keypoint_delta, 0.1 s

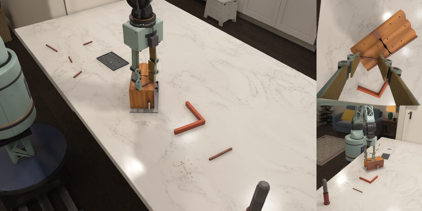R -52 692 962, 1 100 0, 73 0 69, 59. Base. Camera 822, 0 65 76, 100 0 0

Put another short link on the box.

R500498500
